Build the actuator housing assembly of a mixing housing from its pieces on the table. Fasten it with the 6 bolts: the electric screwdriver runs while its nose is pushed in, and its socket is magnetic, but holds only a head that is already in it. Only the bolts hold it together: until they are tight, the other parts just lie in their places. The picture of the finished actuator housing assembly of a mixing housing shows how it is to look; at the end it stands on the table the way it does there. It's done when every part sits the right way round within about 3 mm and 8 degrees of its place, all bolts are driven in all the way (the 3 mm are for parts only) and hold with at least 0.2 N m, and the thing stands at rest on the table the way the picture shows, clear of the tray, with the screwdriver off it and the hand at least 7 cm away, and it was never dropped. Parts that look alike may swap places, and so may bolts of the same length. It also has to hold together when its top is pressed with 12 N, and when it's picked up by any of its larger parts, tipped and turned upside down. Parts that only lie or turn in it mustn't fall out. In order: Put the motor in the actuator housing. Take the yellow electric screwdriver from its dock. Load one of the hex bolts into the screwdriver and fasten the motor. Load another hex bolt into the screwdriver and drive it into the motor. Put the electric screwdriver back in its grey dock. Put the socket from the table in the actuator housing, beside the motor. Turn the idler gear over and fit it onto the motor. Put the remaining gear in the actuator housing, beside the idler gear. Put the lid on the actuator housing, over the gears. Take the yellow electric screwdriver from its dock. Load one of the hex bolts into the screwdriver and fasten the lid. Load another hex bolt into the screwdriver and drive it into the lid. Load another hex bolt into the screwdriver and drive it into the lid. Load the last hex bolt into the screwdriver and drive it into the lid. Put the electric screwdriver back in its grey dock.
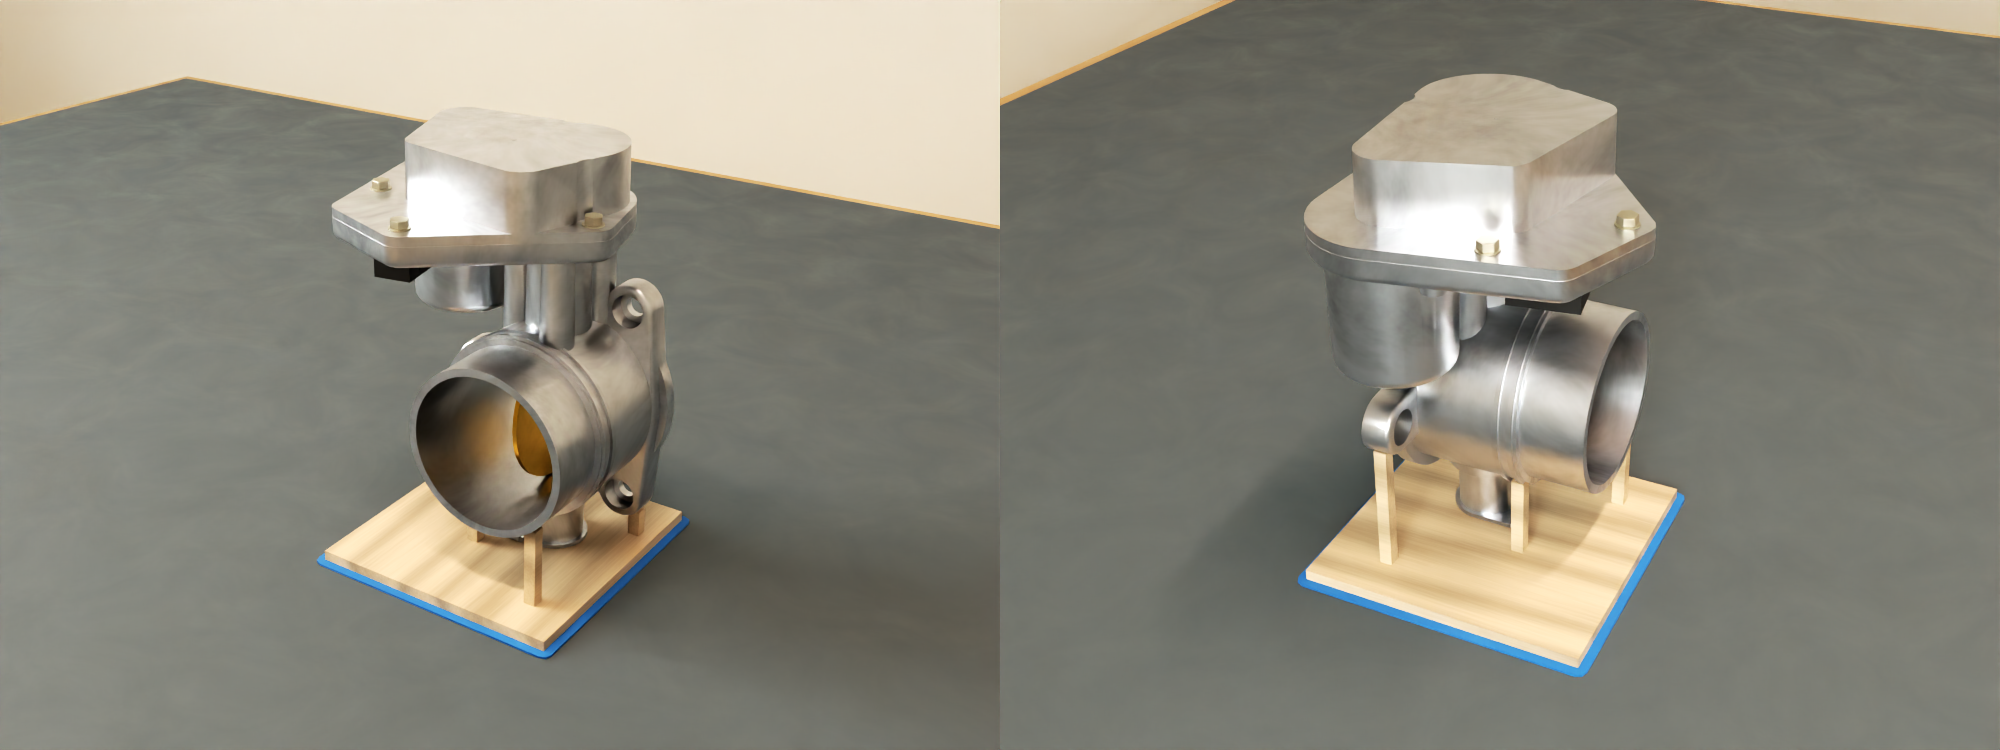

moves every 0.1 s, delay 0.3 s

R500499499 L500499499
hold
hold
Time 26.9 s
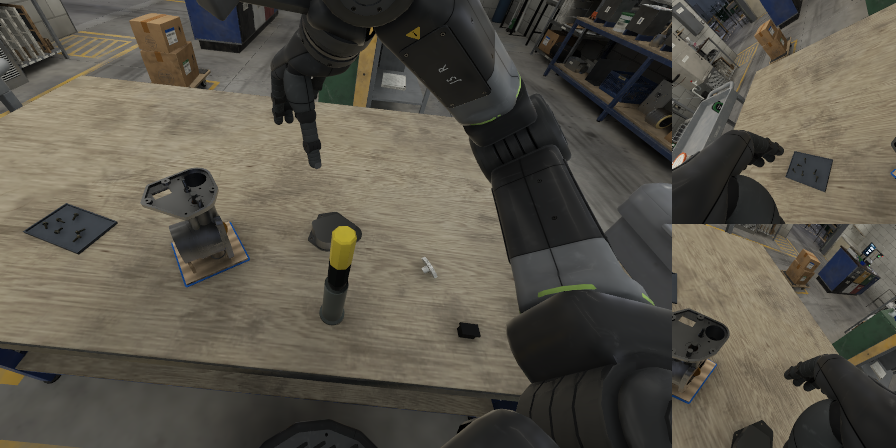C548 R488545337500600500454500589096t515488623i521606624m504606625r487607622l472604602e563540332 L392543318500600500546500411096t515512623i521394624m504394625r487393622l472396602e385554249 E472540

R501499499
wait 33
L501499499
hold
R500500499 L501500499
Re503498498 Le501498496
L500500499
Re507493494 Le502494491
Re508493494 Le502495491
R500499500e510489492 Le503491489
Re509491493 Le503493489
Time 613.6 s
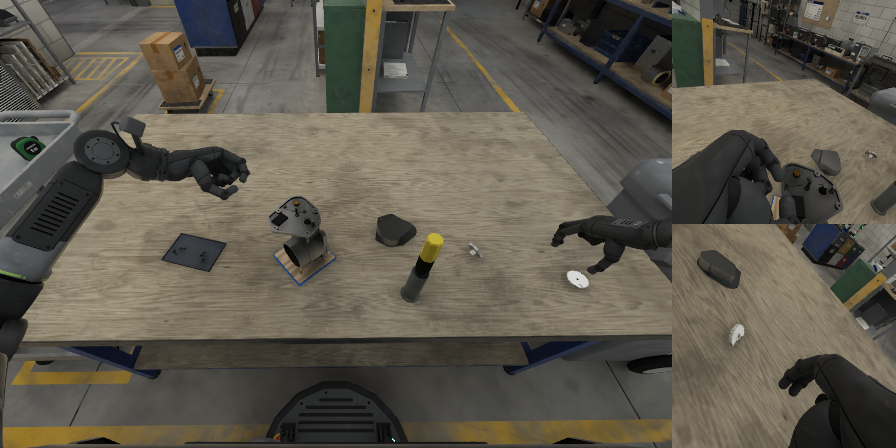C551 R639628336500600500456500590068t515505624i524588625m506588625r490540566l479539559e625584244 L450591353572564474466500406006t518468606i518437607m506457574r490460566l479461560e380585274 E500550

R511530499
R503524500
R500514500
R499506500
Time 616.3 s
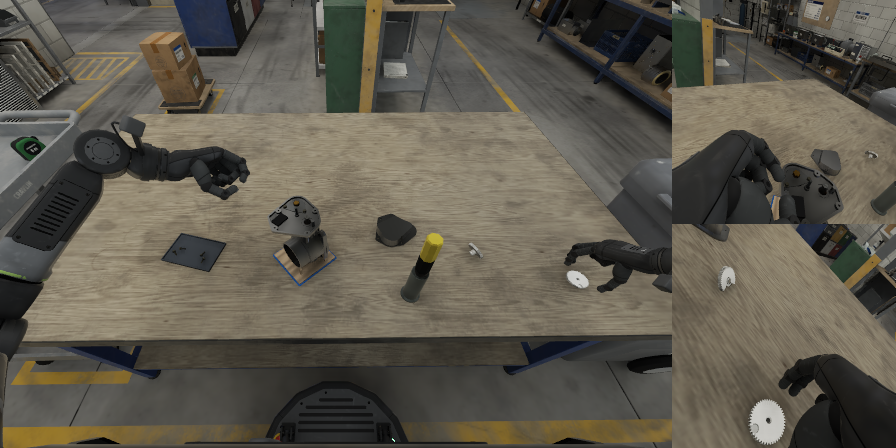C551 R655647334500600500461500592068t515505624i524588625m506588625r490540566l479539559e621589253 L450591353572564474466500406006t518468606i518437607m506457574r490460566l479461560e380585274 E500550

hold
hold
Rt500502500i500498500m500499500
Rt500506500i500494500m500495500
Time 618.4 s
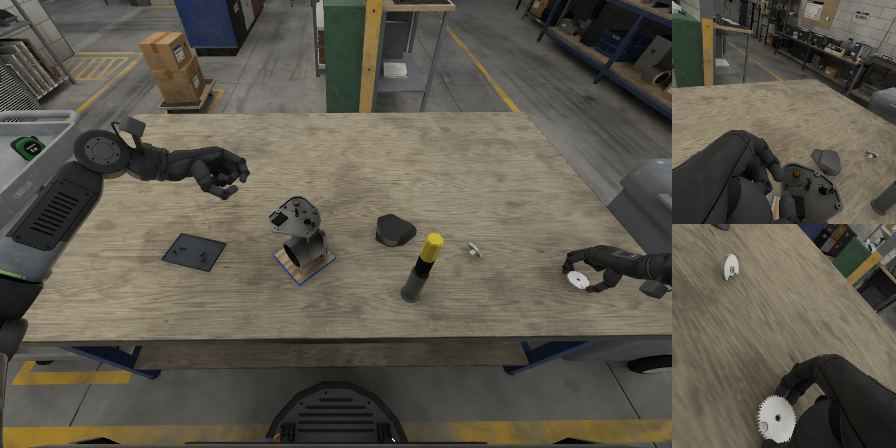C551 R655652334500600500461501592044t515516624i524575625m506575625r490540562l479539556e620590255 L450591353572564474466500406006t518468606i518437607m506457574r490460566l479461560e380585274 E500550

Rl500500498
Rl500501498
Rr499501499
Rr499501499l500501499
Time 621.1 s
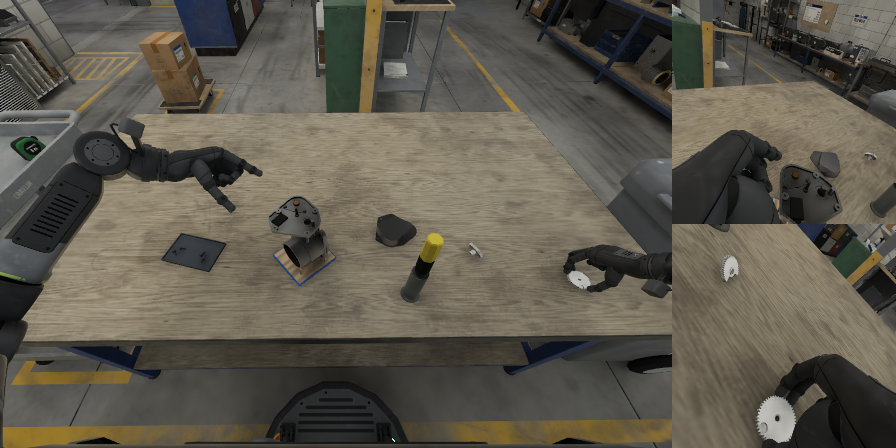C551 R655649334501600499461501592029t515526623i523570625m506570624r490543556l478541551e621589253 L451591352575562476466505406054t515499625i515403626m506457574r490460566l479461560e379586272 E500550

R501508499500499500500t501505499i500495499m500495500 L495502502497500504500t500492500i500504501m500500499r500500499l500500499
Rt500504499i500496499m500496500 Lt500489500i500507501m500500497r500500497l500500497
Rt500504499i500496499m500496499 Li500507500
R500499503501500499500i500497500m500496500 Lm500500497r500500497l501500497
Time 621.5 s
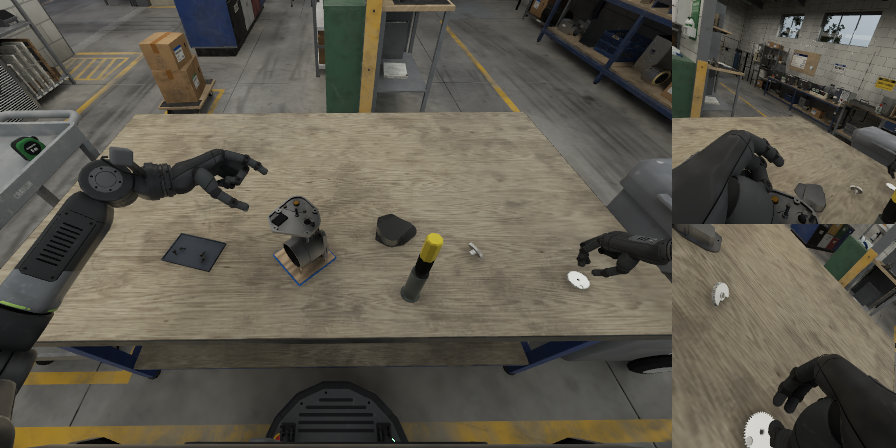C551 R653638335499600497464502593012t516536622i523562624m506563623r490543556l478541551e624586251 L456588350584552483468522408045t516493625i515409626m506457574r490460566l479461559e381593267 E500550

Rt500503500i500497500m500497500 Li500503499m500500497r500500497l501499498
Rt500503500i500497500m500497500 Lt500508499i500498499m500500503r500500502l500500502
Rt500503500i500497500 Lr500500502l500501503
Rt500503500i500497500m500497500 L499499500
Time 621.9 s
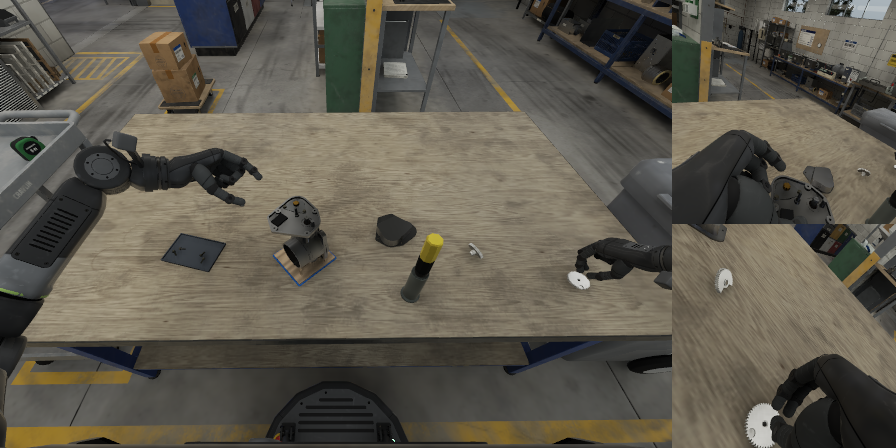C551 R655645334501600499462501592003t516540621i523558623m506558623r490543556l478541551e622588252 L453589351579558480467512406033t515485625i515417626m506456570r490460562l479461556e379588269 E500550

Rt500503500i500497500m500497500 Lr500500502l500500502
Rt500503499
Rt500504499i499497499m500497499
Ri499496499
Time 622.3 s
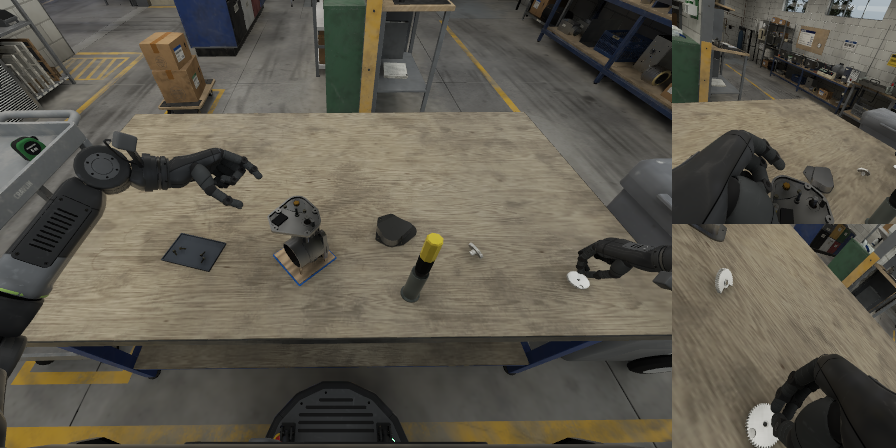C551 R655645334501600499462501592000t516543621i523555624m506555623r490543556l478541551e622588252 L453589352579558480467512406042t516493624i515414625m506456574r490460564l479461559e379588269 E500550

hold
Rt500504499m500498500
hold
Ri499496499m500498500
Rt501505498m500497499
hold
Ri500495498
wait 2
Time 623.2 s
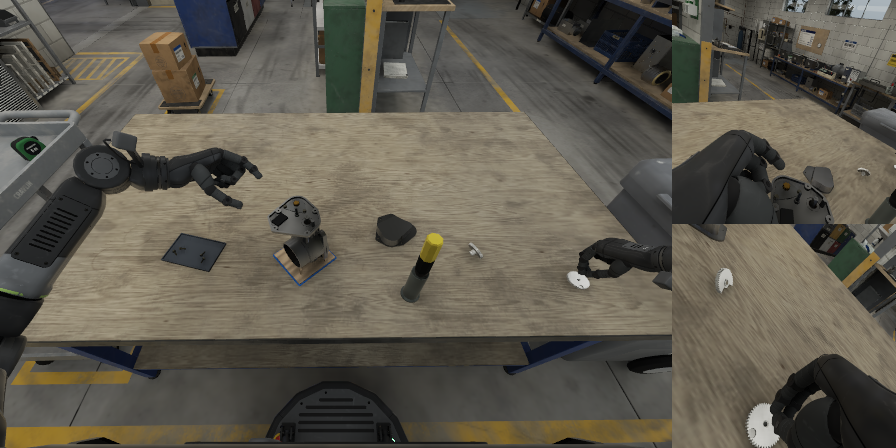C551 R655645334501600499462501592000t516544621i524553624m506551623r490543556l478541551e622588252 L453589352579558480467512406043t516493624i515414625m506456574r490460566l479461560e379588269 E500550

Ri499496499
hold
hold
Rt500506498
hold
Rm500497499
Ri499495498
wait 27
Rt500504499i499498499m499500500l500500501
Rt499488503i502512502m500514503r500498503l501499503
Rt499470503i501523502m501527503r500498507l501498507
Rt499463502i502533501m501529502r500498508l500499505
Ri499524499m500521499l500499503
Rm500513499r500499503l500500502
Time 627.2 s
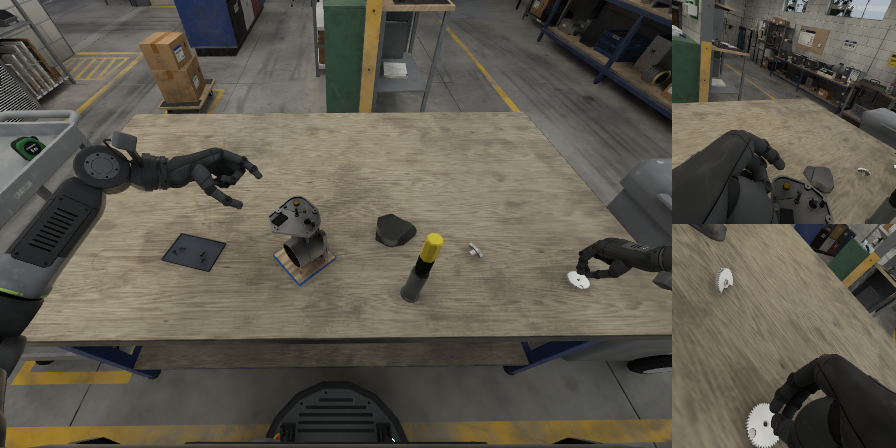C551 R655645334501600499462501592018t515532624i525564626m506565626r490541560l479540554e622588252 L453589352579558480467512406043t516493624i515414625m506456574r490460566l479461560e379588269 E500550

hold
Rr500500501l500500502
hold
hold
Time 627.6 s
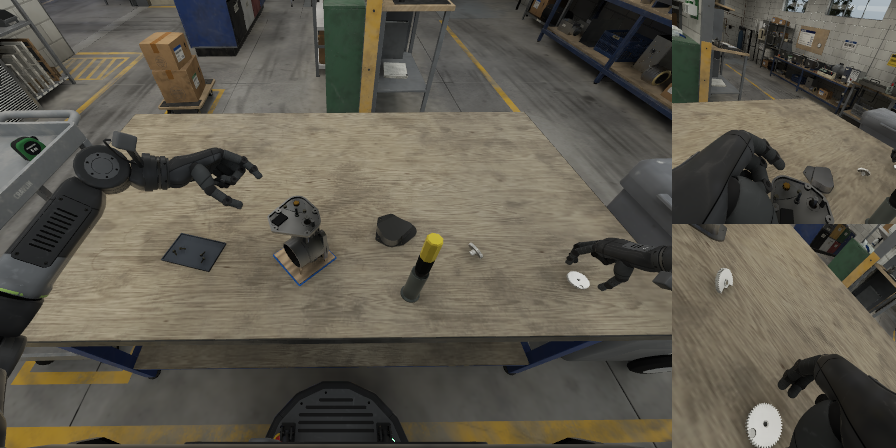C551 R655645334501600499462501592067t514506624i524588625m507588625r490540565l479539558e622588252 L453589352579558480467512406043t516493624i515414625m506456574r490460566l479461560e379588269 E500550

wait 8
R500499499
R501502498501499499500
R503506497502497499500
R502506497
hold
hold
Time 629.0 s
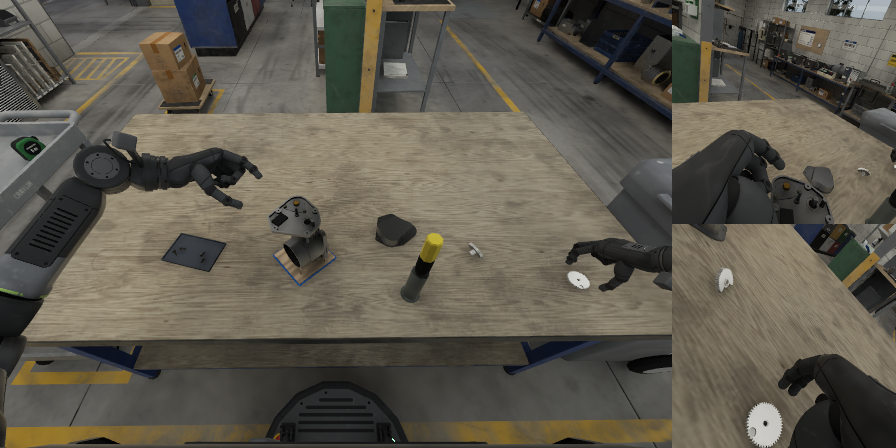C551 R655645334501600500461500592068t514505624i524588625m507589625r490540566l479539559e622588252 L453589352579558480467512406043t516493624i515414625m506456574r490460566l479461560e379588269 E500550

hold
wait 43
R499504500
R499510500499501500500
R498514500
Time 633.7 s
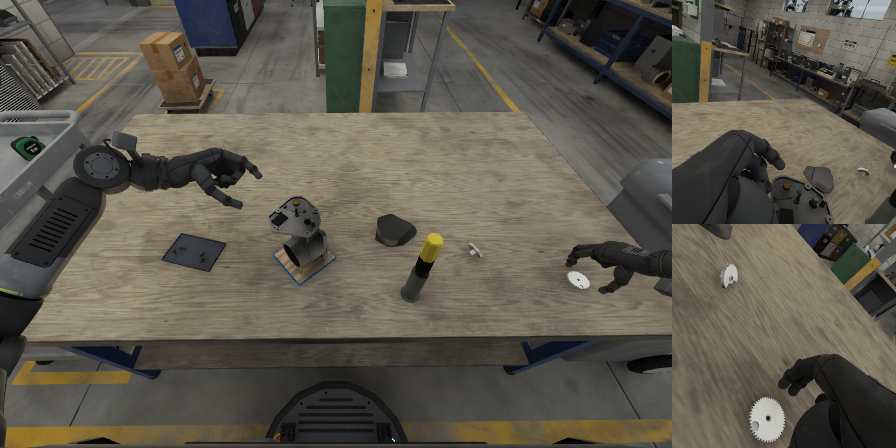C551 R656647333501600501459500591068t514505624i524588625m507589625r490540566l479539559e622588252 L453589352579558480467512406043t516493624i515414625m506456574r490460566l479461560e379588269 E500550

R498512500
R499507500500500500500
hold
hold
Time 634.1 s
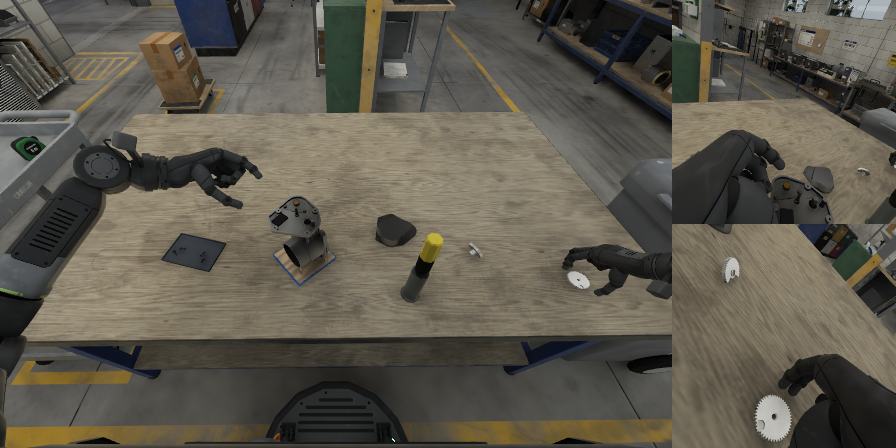C551 R656651333501600500460500592068t514505624i524588625m507589625r490540566l479539559e621589254 L453589352579558480467512406043t516493624i515414625m506456574r490460566l479461560e379588269 E500550

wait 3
R499501500
R499503499
R499505500
R499505500
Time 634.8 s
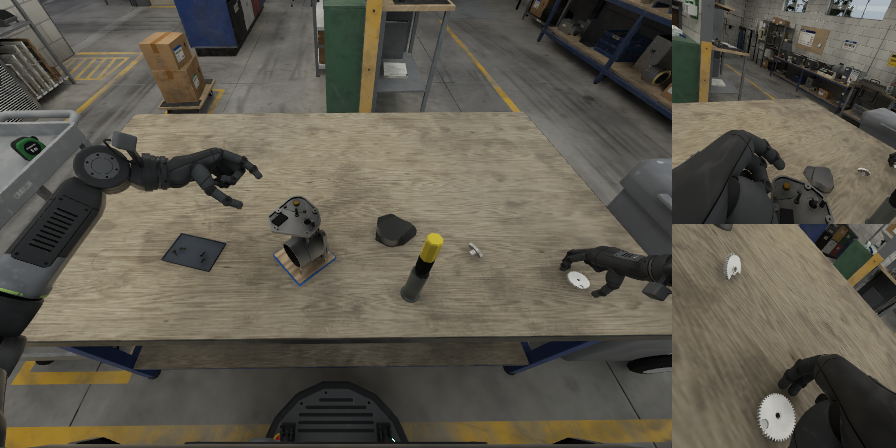C551 R656652334501600500460500592068t514505624i524588625m507589625r490540566l479539559e620590255 L453589352579558480467512406043t516493624i515414625m506456574r490460566l479461560e379588269 E500550

R499499499
hold
R500498499
hold
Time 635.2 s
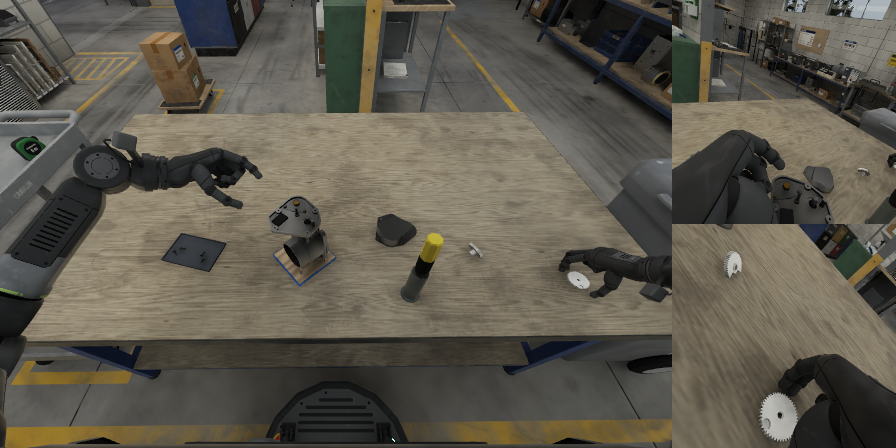C551 R656654334501600501460500592068t514505624i524588625m507587625r490540566l479539559e620590255 L453589352579558480467512406043t516493624i515414625m506456574r490460566l479461560e379588269 E500550

Rm499500500
hold
hold
hold
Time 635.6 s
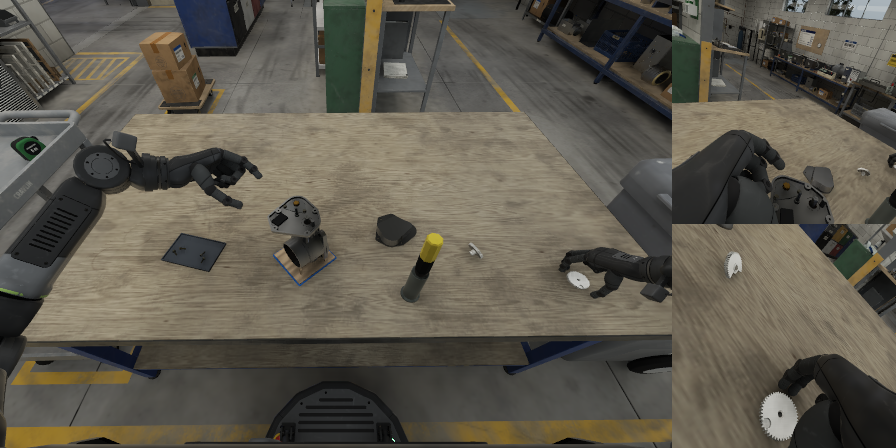C551 R656653333501600500460500592068t514505624i524588625m506588625r490540566l479539559e620590255 L453589352579558480467512406043t516493624i515414625m506456574r490460566l479461560e379588269 E500550

R498497500
hold
R498497500
hold
Rt501503500i500496500m501497500
Rt501505500i500494500m501495500
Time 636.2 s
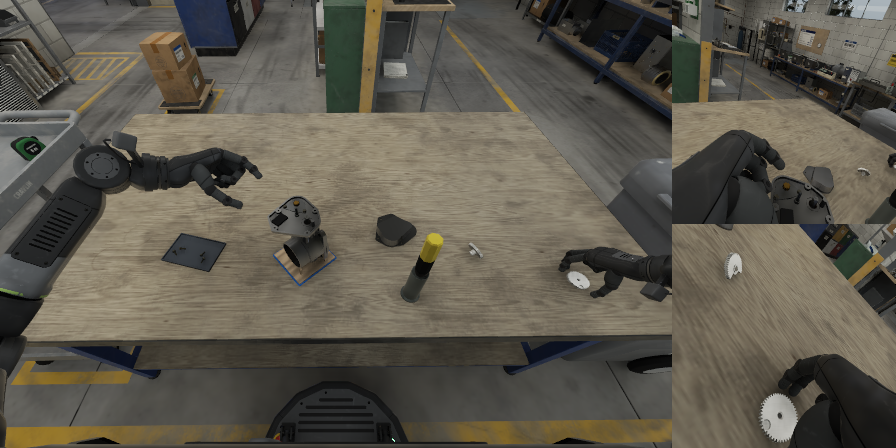C551 R655653334501600500460500592068t514505624i524588625m506588625r490540566l479539559e620590254 L453589352579558480467512406043t516493624i515414625m506456574r490460566l479461560e379588269 E500550

Ri500494500m500495500
Rt500505500i500495500m500495500
Rt500504500i500495500m500495500
Rt500504500i500495500m500495500
Rt500504500i500495500m500495500
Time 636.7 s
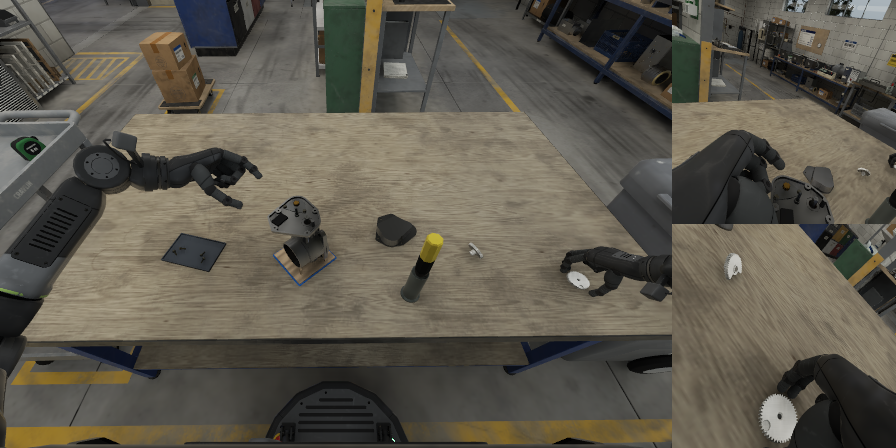C551 R655653334501600500460500592058t515510624i524582625m506583625r490540566l479539559e620590254 L453589352579558480467512406043t516493624i515414625m506456574r490460566l479461560e379588269 E500550

Rt500504500i500495500m500495500
Rt500504500i500495500m500495500
Rt499500500i499500500m500499500
Rt500506499i499498500m500498499r500500499
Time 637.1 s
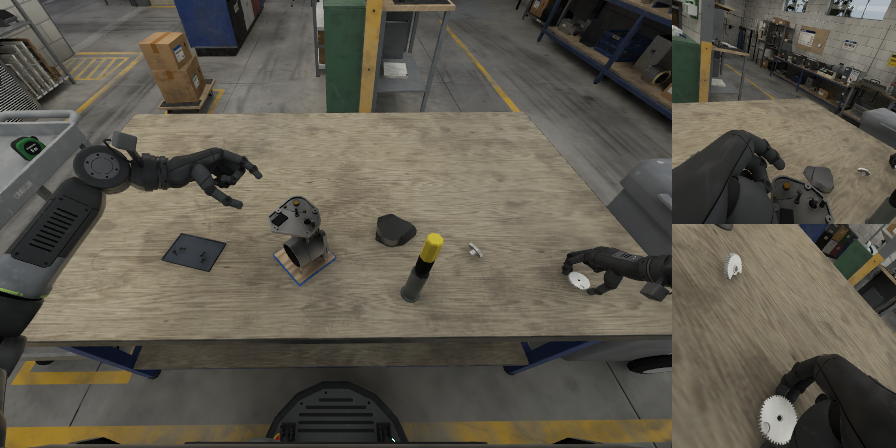C551 R655653334501600500460500592048t515514624i524576625m506577625r490540566l479539559e620590254 L453589352579558480467512406043t516493624i515414625m506456574r490460566l479461560e379588269 E500550

Rt501512498i499496499m500496498r500500497l500500497
Rt501516498i500493499m500493498l501500497
Rt501514498r500500497
Rt501515498i499492499m500492498r500500497l501501498
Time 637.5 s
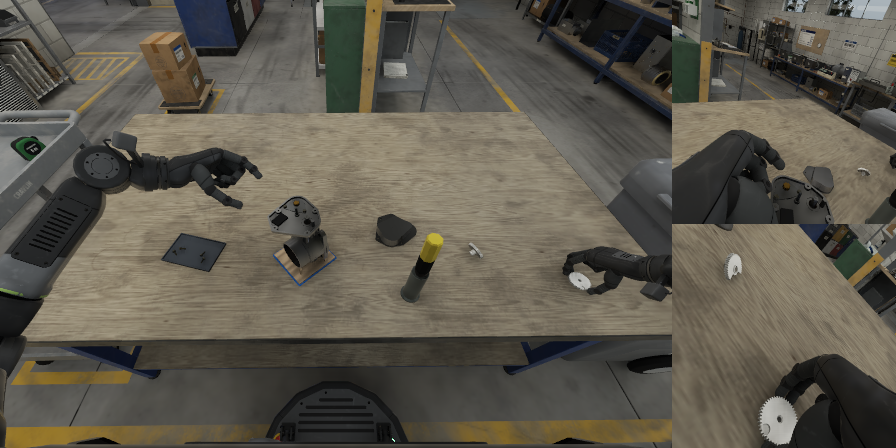C551 R655653334501600500460500592046t515515624i523575625m506576625r490540565l479539559e620590254 L453589352579558480467512406043t516493624i515414625m506456574r490460566l479461560e379588269 E500550

Rl500500498
Rr500500497l500500498
Rl500500498
Rr500501497l500501498
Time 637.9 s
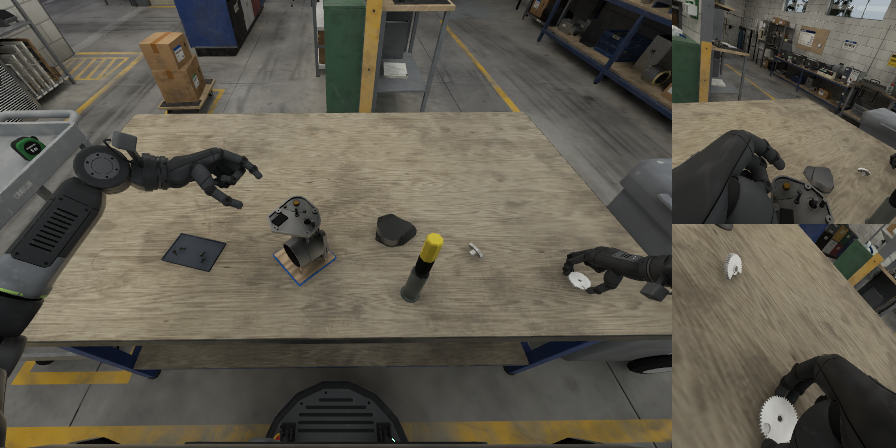C551 R655653334501600500460500592044t515516624i524574625m506575625r490540561l479540555e620590254 L453589352579558480467512406043t516493624i515414625m506456574r490460566l479461560e379588269 E500550

Rl500501498
Rr500501498l500501498
hold
Rr499501499l500501499
hold
Rr500501499
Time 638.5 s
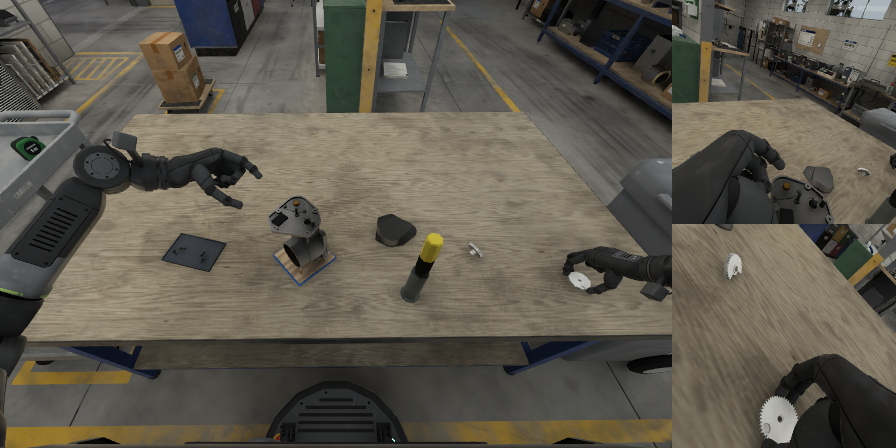C551 R655653334501600500460500592044t515516624i524574625m506575625r490542557l478542551e620590254 L453589352579558480467512406043t516493624i515414625m506456574r490460566l479461560e379588269 E500550

Rr500501499
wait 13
Rm499493499
hold
hold
hold
hold
hold
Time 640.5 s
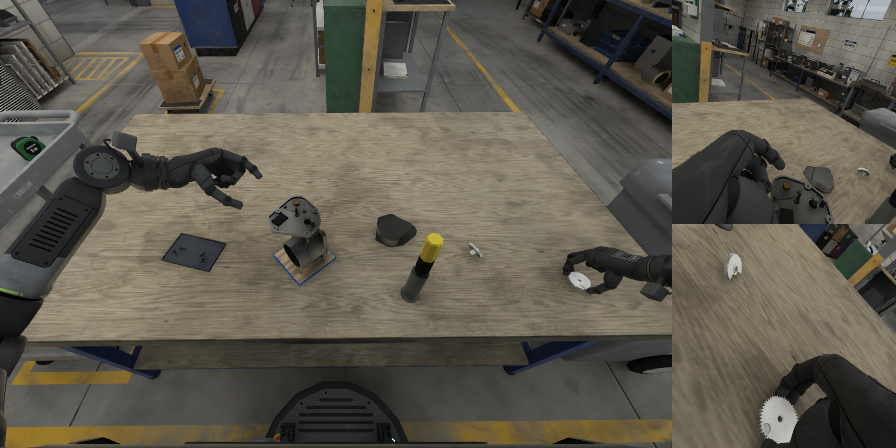C551 R655653334501600500460500592044t515516624i524574625m506575625r490543556l478542551e620590254 L453589352579558480467512406043t516493624i515414625m506456574r490460566l479461560e379588269 E500550

Rt500515498
hold
hold
hold
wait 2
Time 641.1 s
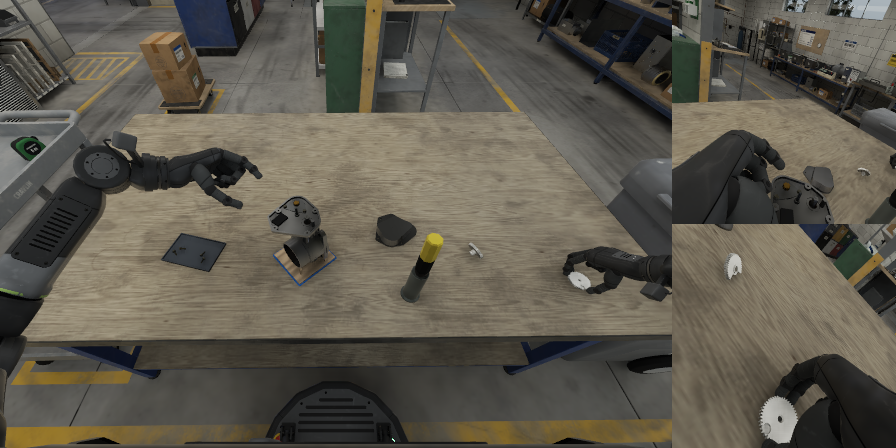C551 R655653334501600500460500592044t514516624i524574625m505575626r490543556l478542551e620590254 L453589352579558480467512406043t516493624i515414625m506456574r490460566l479461560e379588269 E500550

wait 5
Rm501492498
hold
hold
Rt501515498
hold
hold
hold
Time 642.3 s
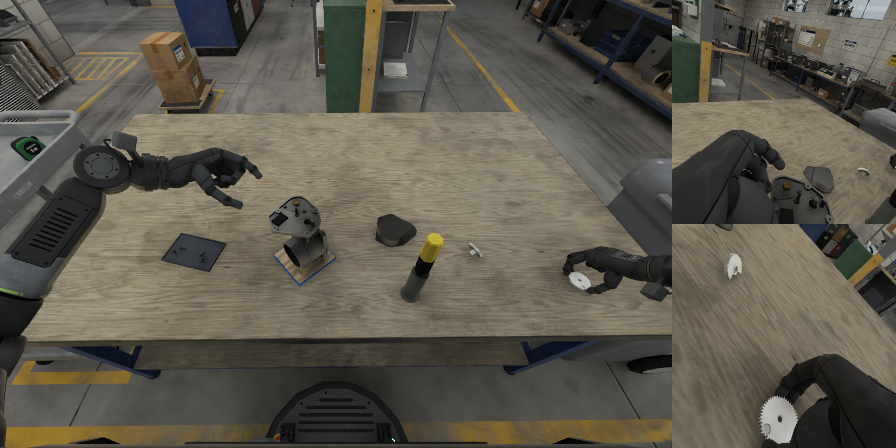C551 R655653334501600500460500592044t514516624i524574625m507575626r490543556l478542551e620590254 L453589352579558480467512406043t516493624i515414625m506456574r490460566l479461560e379588269 E500550

hold
hold
Rt502515498
hold
hold
Rt501515498
hold
Rm499493498
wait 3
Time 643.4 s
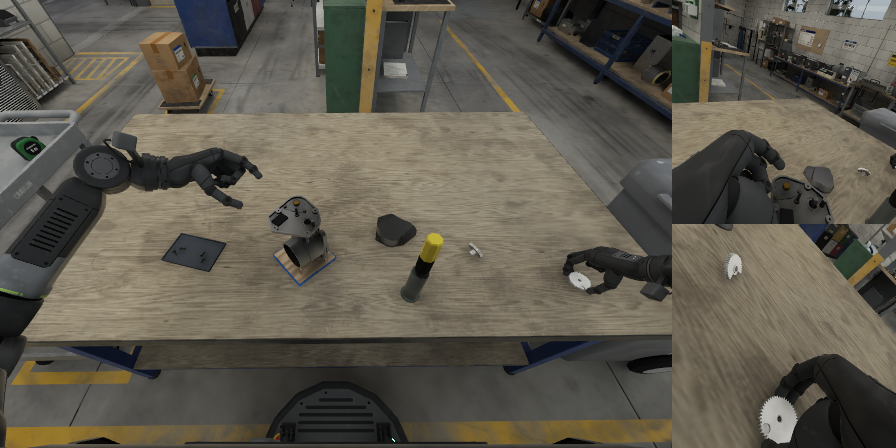C551 R655653334501600500460500592044t515516624i524574625m507575626r490543556l478542551e620590254 L453589352579558480467512406043t516493624i515414625m506456574r490460566l479461560e379588269 E500550

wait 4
Rt500515498
hold
hold
hold
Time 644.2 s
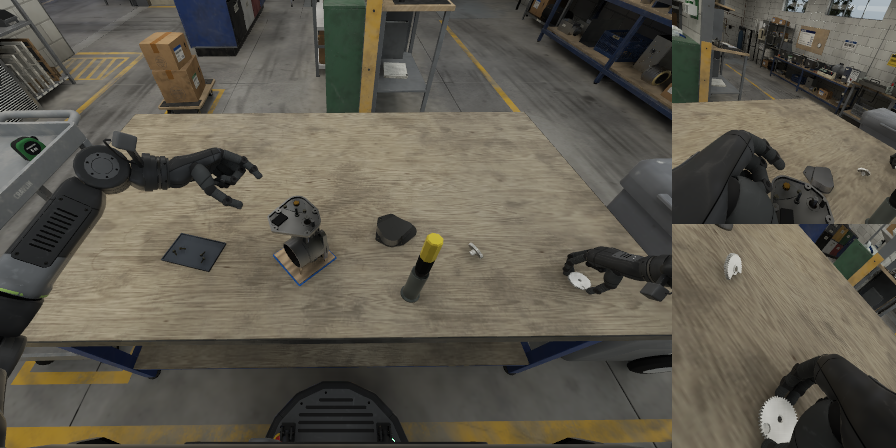C551 R655653334501600500460500592044t515516624i524574625m506575625r490543556l478542551e620590254 L453589352579558480467512406043t516493624i515414625m506456574r490460566l479461560e379588269 E500550

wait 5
R500497500 L500499499501500499500
R500492500 L503497497504500495500
R500486500 L508495494508500491500
R499480499 L513492490512500486500
R498474499 L517490487515499481500
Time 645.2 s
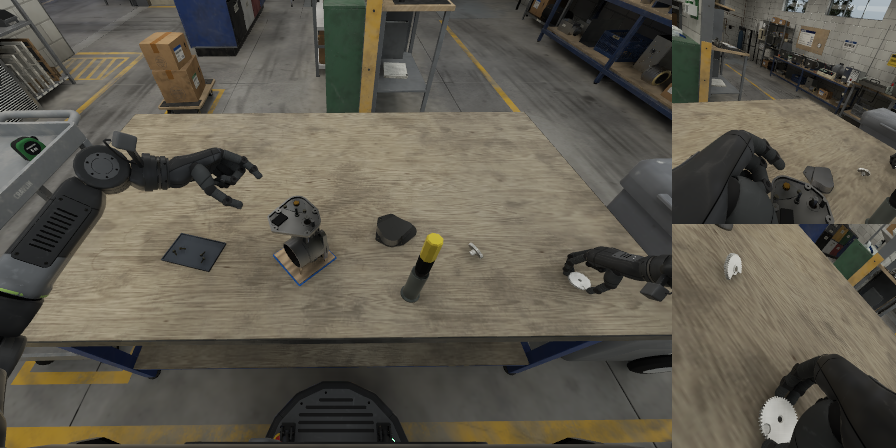C551 R655652334501600500460500592044t515516624i524574625m506575625r490543556l478542551e620590254 L453589351579558480467513406043t516493624i515414625m506456574r490460566l479461560e379589268 E500550

R495467499499501501500 L519489486517499478500
R487462501496503503500 L520488486518499476500
R473464503492508507500 L521488486519499476500
R460468503489511510500 L525488486519499476500
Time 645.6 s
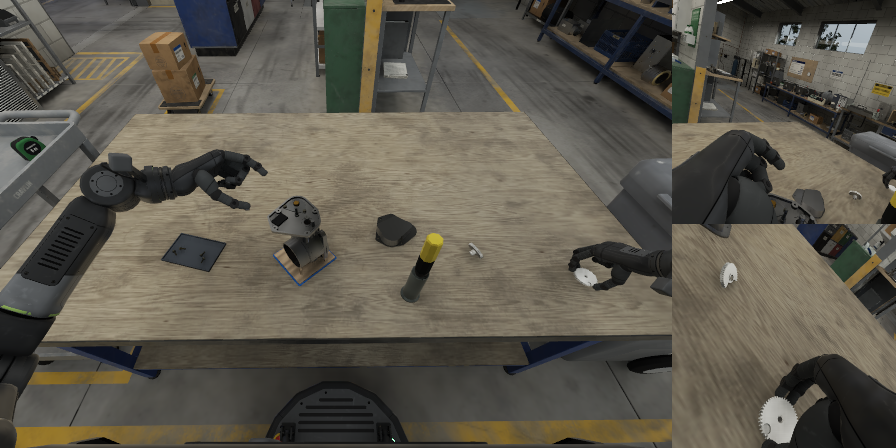C551 R655646334501600500460500592044t515516624i524574625m506575625r490543556l478542551e622588252 L458586349588546488471531409043t516493624i515414625m506456574r490460566l479461560e382596264 E500550

R452472503487513512500 L531489488518499478500
R451472503486514512500 L536491491515499481500
R450473505485515513500 L539494495510500487500
R450474505485515513500 L536497497505500494500
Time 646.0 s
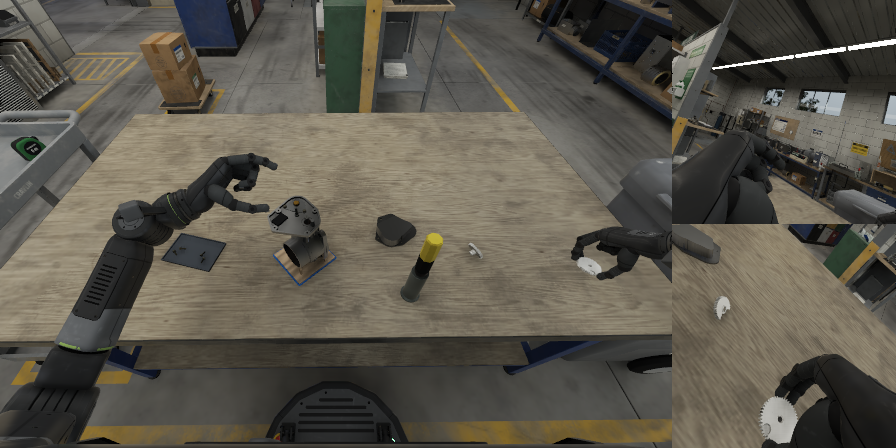C551 R644632334491599490470507595044t515516624i524574625m506575625r490543556l478542551e625584248 L468580343599515498489562422043t516493624i515414625m506456574r490460566l479461560e405617255 E500550

R449475505485515513500m501493498 L529499499
R448475504485515512500 L519500499
R448474504485515512500 L509500500
R449473504486515513500
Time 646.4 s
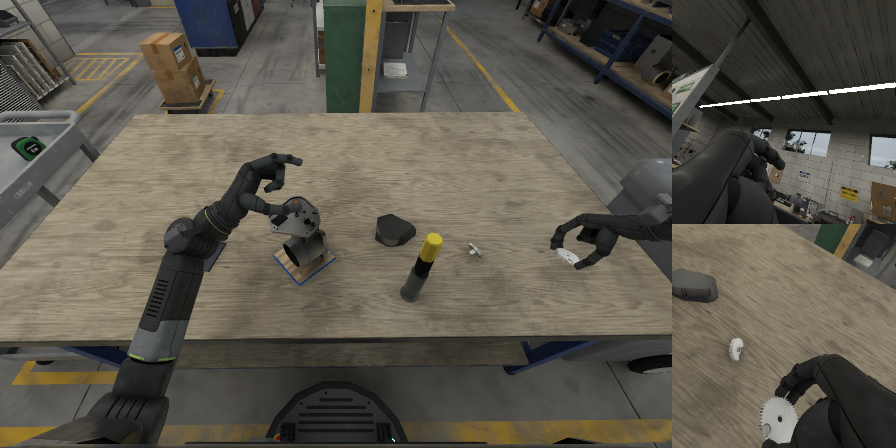C551 R624622335472593475487522597044t515516624i524574625m506575625r490543556l478542551e625583250 L482577341600500500500572431043t516493624i515414625m506456574r490460566l479461560e420623255 E500550

R450472504486514513500
R451473504486514513500t501515498
R451473505485514512500
R450474504485515513500
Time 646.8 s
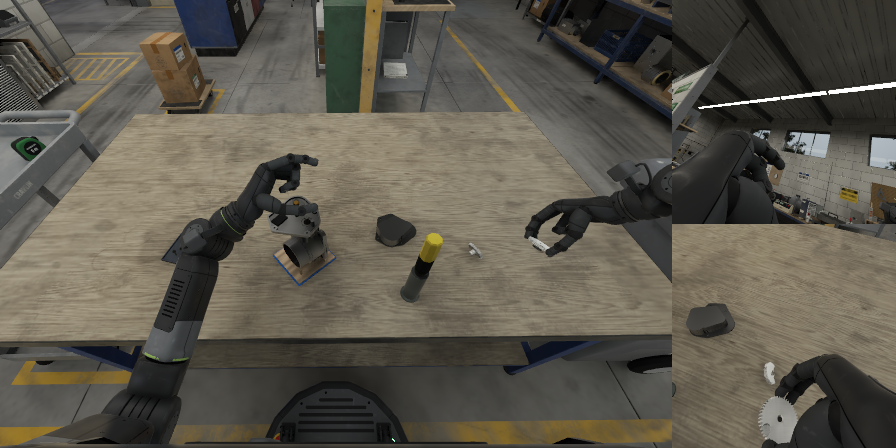C551 R604612336452581465501540592044t514516624i524574625m507575625r490543556l478542551e623584256 L486577341600500500500572431043t516493624i515414625m506456574r490460566l479461560e422623256 E500550

R450474503485515512500
R450476502485515513500
R451476503486514512500t502515498
R450477503485515513500
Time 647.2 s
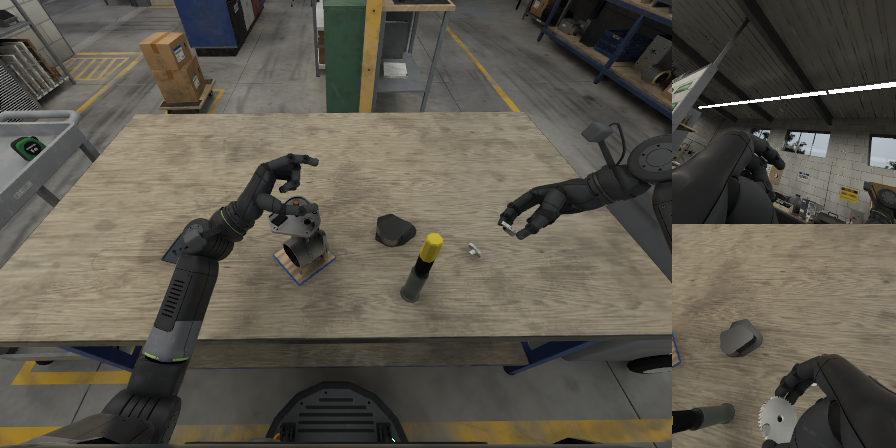C551 R584601338433564463510557581044t514516624i524574625m507575625r490543556l478542551e619586264 L487577341600501500499572431043t516493624i515414625m506456574r490460566l479461560e422623256 E500550

R449477503485515512500
R447479502485515513500t501515498
R446482501486514512500
R445485500486514513500
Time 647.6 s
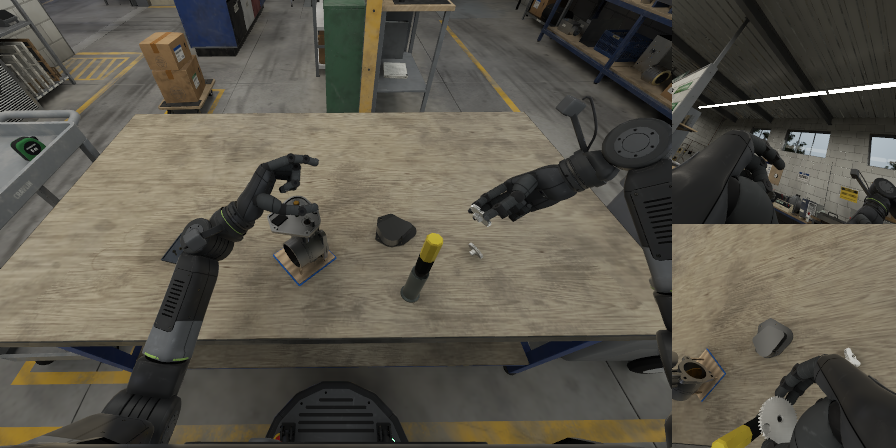C551 R565592339417545467514574566044t515516624i524574625m507575625r490543556l478542551e614589271 L487577341600501500499572431043t516493624i515414625m506456574r490460566l479461560e422623256 E500550

R445487501486515512500
R445488501485515513500
R444488500485515513500
R445489499486514512500
